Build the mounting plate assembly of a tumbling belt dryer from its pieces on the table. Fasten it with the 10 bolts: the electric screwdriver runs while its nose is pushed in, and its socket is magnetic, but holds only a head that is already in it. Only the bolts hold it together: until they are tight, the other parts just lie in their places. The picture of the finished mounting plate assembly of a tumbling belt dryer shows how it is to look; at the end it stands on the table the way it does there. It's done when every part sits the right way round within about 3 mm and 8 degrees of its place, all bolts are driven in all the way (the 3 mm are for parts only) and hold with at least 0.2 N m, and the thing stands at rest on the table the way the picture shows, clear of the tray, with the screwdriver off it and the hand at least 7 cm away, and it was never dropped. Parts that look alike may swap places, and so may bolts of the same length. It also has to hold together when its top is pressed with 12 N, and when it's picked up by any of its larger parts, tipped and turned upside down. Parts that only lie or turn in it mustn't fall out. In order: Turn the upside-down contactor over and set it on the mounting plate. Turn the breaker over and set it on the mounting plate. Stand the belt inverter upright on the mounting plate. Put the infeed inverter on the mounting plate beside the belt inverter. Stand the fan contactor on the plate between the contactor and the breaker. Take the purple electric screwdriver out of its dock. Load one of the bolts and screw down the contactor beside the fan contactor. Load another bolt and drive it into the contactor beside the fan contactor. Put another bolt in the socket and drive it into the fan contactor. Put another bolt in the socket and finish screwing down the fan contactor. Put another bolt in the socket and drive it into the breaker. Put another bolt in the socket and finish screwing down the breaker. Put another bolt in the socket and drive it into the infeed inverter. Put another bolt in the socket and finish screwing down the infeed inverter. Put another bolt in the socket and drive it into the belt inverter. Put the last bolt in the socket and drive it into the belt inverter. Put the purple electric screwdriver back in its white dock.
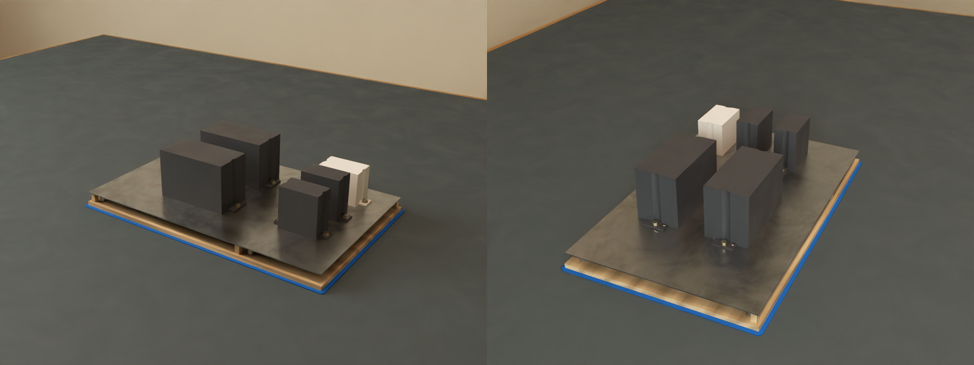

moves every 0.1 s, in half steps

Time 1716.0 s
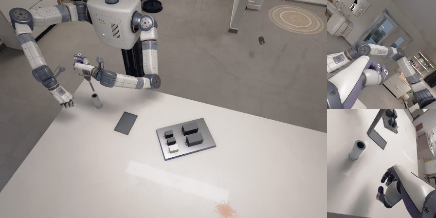C556 R365722406477597495588518456004t517533606i518561608m506543574r490540566l479539560e318638481 L393663443460504592591510539000t535435602i520462568m506464569r491470566l479471566e487716448

B500489500
Li501495487
hold
Lm500493488
hold
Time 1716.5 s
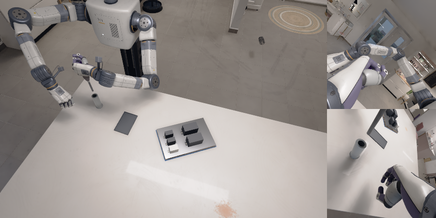C556 R364722407477597495588519456004t517533606i518561608m506543574r490540566l479539560e315638482 L392663443460503592591510540000t535435602i520462568m506464569r491470566l479471566e484716449

Ll498489479
Lr498489482
hold
hold
Li500494487
hold
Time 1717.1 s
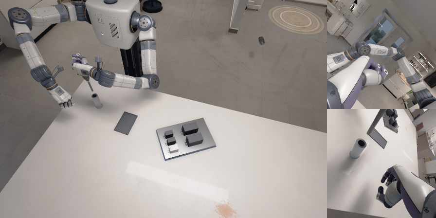C556 R363722407477597495588519456004t517533606i518561608m506543574r490540566l479539560e315638482 L392663443460504592591510540000t535435602i520462568m506464569r491470566l479471566e484716449

hold
Lt499494495
hold
hold
Lm499493488r499488482
hold
hold
Lt498495497
Ll499488479
hold
Lm500493488
Lt499495497
hold
hold
Lt498495497
Ll498489479
Lt498495498i501494487
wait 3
Lr498488483
Lt499495496
hold
hold
Lt498495496
hold
hold
L500502500
L500508502
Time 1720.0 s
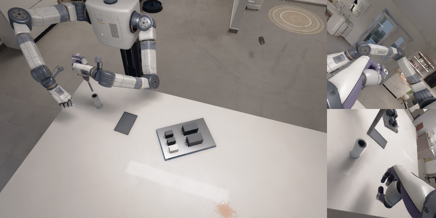C556 R363722407477597495588519456004t517533606i518561608m506543574r490540566l479539560e315638482 L392663443460504592591510540000t535434601i520462568m505464569r491469567l479471566e484716449

L498518502i500494488l499488479
L498528504t498496498r499488482
L496534504
L496534504498500498500m500493489
L498530502
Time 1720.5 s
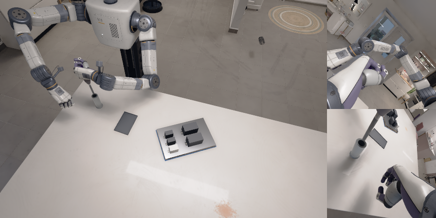C556 R363722407477597495588519456004t517533606i518561608m506543574r490540566l479539560e315638482 L391671444460504592591509539000t535434601i520462568m506464569r491469567l479471566e485719452

L500522502
L500516500t499496498
Li501494488l498489479
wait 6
Lm499493488
hold
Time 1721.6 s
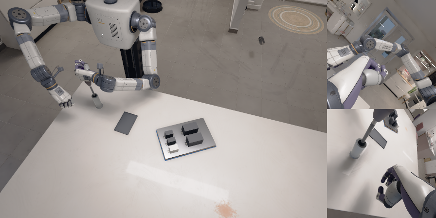C556 R363722407477597495588519456004t517533606i518561608m506543574r490540566l479539560e315638482 L391674444460504592591509539000t535435602i520462568m505464569r491469567l479471566e485720454

hold
hold
Lt498495497
Lm500493488
hold
hold
hold
Ll499488479
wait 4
L500502502i500494488r498489482
L500506500t498495496
L500510500l498489479
L500512500
L500512502
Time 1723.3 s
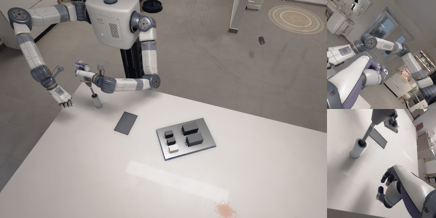C556 R363722407477597495588519456004t517533606i518561608m506543574r490540566l479539560e315638482 L391676444460504592591509540000t535434601i520462568m505464569r491470567l479471566e486721455

L500510502
L502510500
L502510500t499496498
L502510500i501494488
L500508502
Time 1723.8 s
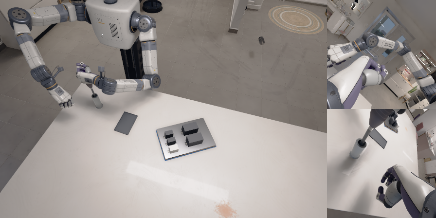C556 R363722407477597495588519456004t517533606i518561608m506543574r490540566l479539560e315638482 L391679444460504592591509539000t535435601i520462568m505464569r491470567l479471566e486722456

hold
L500502500
hold
hold
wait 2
L500506500
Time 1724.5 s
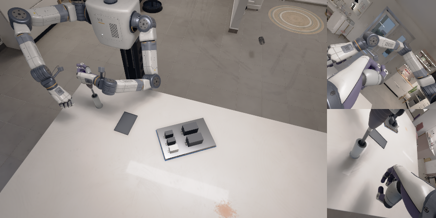C556 R363722407477597495588519456004t517533606i518561608m506543574r490540566l479539560e315638482 L391680444460504592591509539000t536435601i520462568m505464569r491470567l479471566e486722457

L500516500
L500532502r499488482
L500546502500500498500l499488479
L498554502
L498552500
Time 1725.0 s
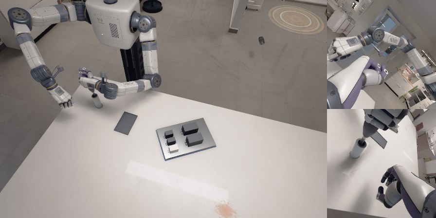C556 R363722407477597495588519456004t517533606i518561608m506543574r490540566l479539560e315638482 L391690444460503592591509540000t536435601i520462568m505464569r491469567l479471566e487725460

L500544500t498496498
L500536500
L500526500
L500516500
L500508500
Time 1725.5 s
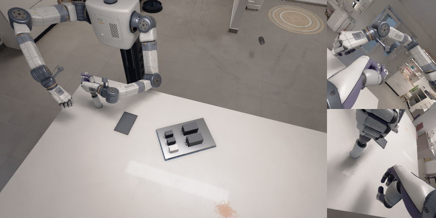C556 R363722407477597495588519456004t517533606i518561608m506543574r490540566l479539560e315638482 L391697444460503592591509539000t535435602i520462568m505464569r491469567l479471566e487727463

hold
Ll498489479
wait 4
L500500500i500494488
L500502500
L500504500
L500504500t499496497m500493487
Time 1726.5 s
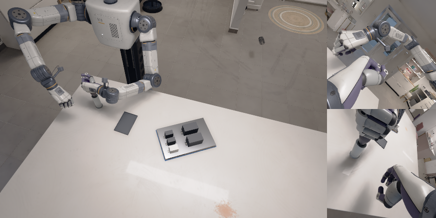C556 R363722407477597495588519456004t517533606i518561608m506543574r490540566l479539560e315638482 L391698444460504592591509540000t535435602i520462568m505464569r491469567l479471566e487727464

L500504500
L500504500
L500504500
L500504500
L500504500i501494488
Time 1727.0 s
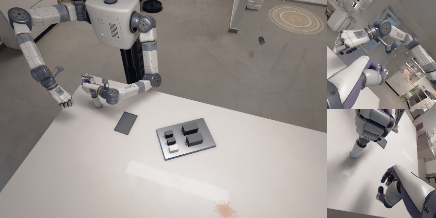C556 R363722407477597495588519456004t517533606i518561608m506543574r490540566l479539560e315638482 L391700444460504592591509540000t536435601i520462568m506464569r491469567l479471566e487728464

L500506502
L500506502
L500504502
L502502500t498496498
hold
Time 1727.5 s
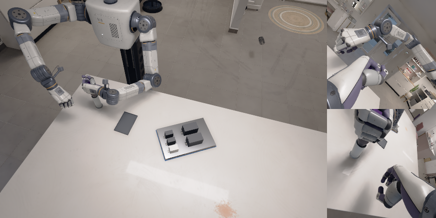C556 R363722407477597495588519456004t517533606i518561608m506543574r490540566l479539560e315638482 L391701444460504592591509539000t536435601i520462568m506464569r491469567l479471566e487728465

hold
Ll499488479
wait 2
L500500500500500500500t500499500i500498499m500498498r499497496l499495492
Lt507494498i501495506m500496502r499497498
Lt520485493i502481525m499486517r498492510l499494498
Lt525474483i503467530m499469534r497478523l495487511
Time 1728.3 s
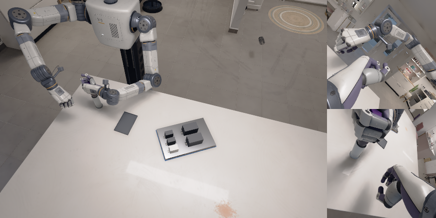C556 R364722407477597495588519456004t517533606i518561608m506543574r490540566l479539560e315638482 L391701444460503592591509539000t552429601i522452586m505456581r490465574l477468570e487728465

Lt519472478i502467524m500463534r497461533l492474518
Lt508481482i501479511m500466521r498466525l494467518
Lt503493491i500490504m500481507r499477510l495477510
Lt498496496i500494502m500491502r500489503l496488504
Lt497497498r500494502l498495501
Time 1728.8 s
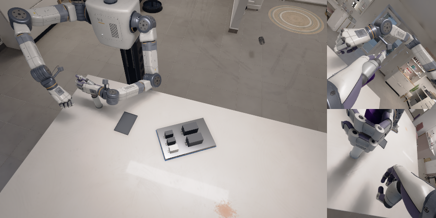C556 R363722407477597495588519456004t517533606i518561608m506543574r490540566l479539560e315638482 L391701444460504592592509539000t566405579i523421605m505417611r487424605l469433590e487728465

Lt497498500
Lt499500501i500499500
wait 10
L500500498
L502498496
L506496490
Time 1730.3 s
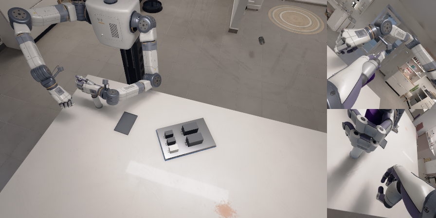C556 R363722407477597495588519456004t517533606i518561608m506543574r490540566l479539560e315638482 L391701443460504592592509539000t564404580i523420605m505416611r487422606l468431591e487728464

L508496486
L508492484
L508488484
L506472488
L504456492
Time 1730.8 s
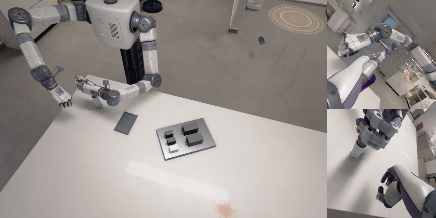C556 R363722407477597495588519456004t517533606i518561608m506543574r490540566l479539560e315638482 L393697440460504592592509539000t564404580i523420605m505416611r487422606l468431591e487726462

L500436496
L498426498
L498422500
L498426500
L500442500
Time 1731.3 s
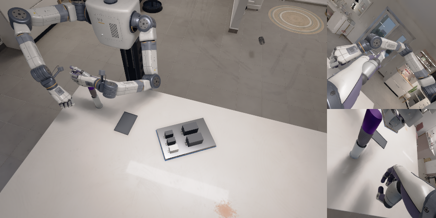C556 R363722407477597495588519456004t517533606i518561608m506543574r490540566l479539560e315638482 L393679439460504592592509539000t564404580i523420605m505416611r487422606l468431591e486721455

L500460500
L500480500
hold
hold
L500500500
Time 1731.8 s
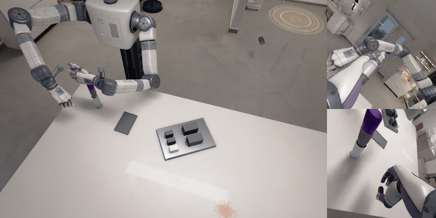C556 R363722407477597495588519456004t517533606i518561608m506543574r490540566l479539560e315638482 L393675439460504592592509539000t564404580i523420605m505416611r487422606l468431591e485719453

hold
hold
hold
hold
hold
